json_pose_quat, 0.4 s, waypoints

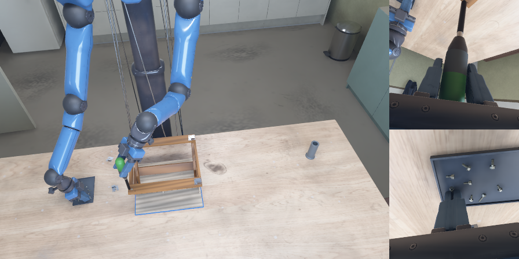R 463 -353 779, -4 31 -95, -99 -14 0, 2. L 562 -118 1105, 32 -56 -76, 86 51 -1, 38. Base. Camera 1253 102 2051, -67 7 -74, 13 99 -3
{"right": {"position": [0.463, -0.353, 0.779], "rotation": [0.105, -0.744, 0.648, 0.121], "gripper": 0.002}, "left": {"position": [0.562, -0.118, 1.105], "rotation": [0.296, 0.463, 0.816, -0.176], "gripper": 0.038}, "base": [0.000, 0.000, 0.000]}

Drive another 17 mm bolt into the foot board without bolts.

{"right": {"position": [0.463, -0.353, 0.777], "gripper": 0.000}, "left": {"position": [0.562, -0.118, 1.100], "gripper": 0.029}}
